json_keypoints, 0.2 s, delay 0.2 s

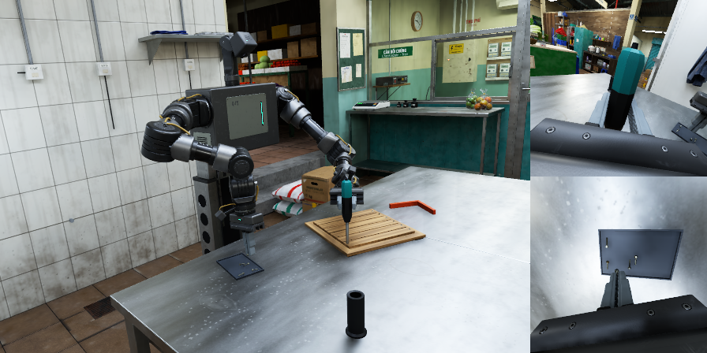R 492 -351 55, 13 -6 -99, -99 -1 -13, 2. L 665 -80 162, 58 -82 0, -82 -58 0, 32. Base. Camera 1369 -1083 588, -71 66 -25, 69 72 -7
{"right": {"points": [476.3, -344.5, 174.2, 502.9, -351.2, 56.8, 481.1, -351.4, 53.9]}, "left": {"points": [596.3, 17.8, 161.8, 644.2, -95.3, 161.7, 686.7, -65.4, 161.7]}, "base": [0.0, 0.0, 0.000]}

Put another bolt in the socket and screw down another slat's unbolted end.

{"right": {"points": [456.6, -272.6, 167.2, 508.3, -275.3, 58.4, 488.7, -286.2, 51.8]}, "left": {"points": [595.6, 17.4, 156.7, 656.3, -86.7, 155.6, 673.0, -74.9, 155.6]}}
